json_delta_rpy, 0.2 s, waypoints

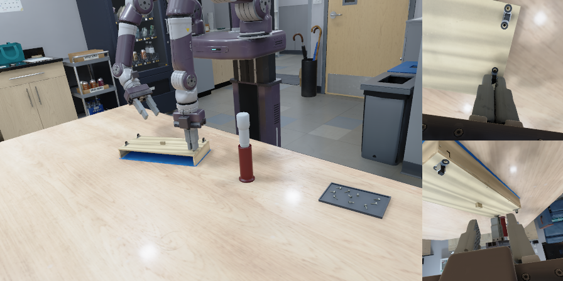R 415 -49 130, 0 73 -69, -100 0 0, 40. L 425 208 63, 0 0 -100, -42 91 0, 6. Base. Camera 1014 999 487, -60 -70 -39, -73 68 -10

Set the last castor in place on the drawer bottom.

{"right": {"position": {"x": 0.1, "y": -0.1, "z": -0.1}, "rotation": {"roll": 0.1, "pitch": 0.0, "yaw": 0.1}}, "left": {"position": {"x": 0.9, "y": 0.0, "z": -1.9}, "rotation": {"roll": 0.2, "pitch": -0.1, "yaw": 0.0}, "grip": 0.05}}
